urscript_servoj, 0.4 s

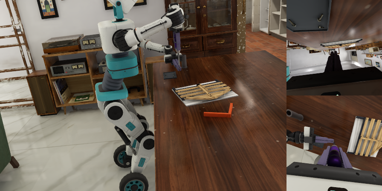R joints 108 17 -90 93 -73 94 76, 427 -28 236, 0 -1 -100, 1 -100 1, 35. L joints 50 45 -74 95 -46 41 -83, 431 -10 85, -2 -95 -32, 100 -2 -2, 2. Torso joints 314. Base. Camera -128 -1794 663, 14 92 -37, 97 -20 -13
servoj([1.8807, 0.2990, -1.5794, 1.6251, -1.2687, 1.6383, 1.3320]) # right
rq_move(185) # right
servoj([0.8707, 0.7769, -1.2890, 1.6614, -0.7941, 0.7236, -1.4553]) # left
rq_move(252) # left
set_torso([0.314])
set_base([0.000, 0.000, 0.0000])

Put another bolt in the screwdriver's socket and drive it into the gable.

servoj([1.8823, 0.2982, -1.5787, 1.6242, -1.2676, 1.6404, 1.3326]) # right
rq_move(254) # right
servoj([0.7039, 0.6984, -1.1460, 1.5408, -0.6297, 0.8310, -1.7130]) # left
rq_move(255) # left
set_base([0.000, 0.000, -0.0001])
